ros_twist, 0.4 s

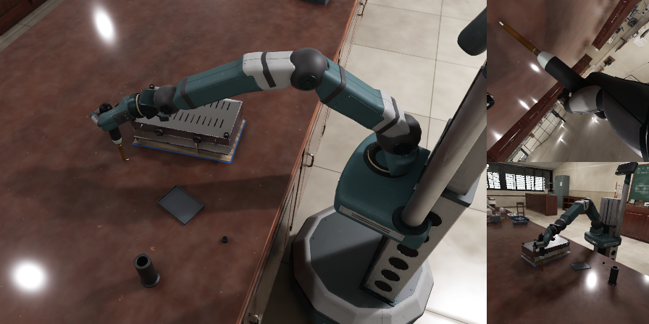R 801 383 177, 97 -14 -20, 11 98 -17, 0, tips 36 65 101, 20 36 72, 5 35 70. Base. Camera 13 847 944, 34 -53 -78, -84 -53 -1

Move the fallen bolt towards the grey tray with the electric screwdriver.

twist: {linear: {x: -0.042, y: 0.040, z: 0.000}, angular: {x: -0.01, y: -0.01, z: 0.06}}
gripper: {position: 0.000}
thumb: {thumb_x: 0.000, thumb_y: 0.000, thumb_z: 0.000}
index: {index_x: 0.000, index_y: 0.000, index_z: 0.000}
middle: {middle_x: 0.000, middle_y: 0.000, middle_z: 0.000}
cmd_vel: {linear: {x: 0.000, y: 0.000}, angular: {z: 0.000}}
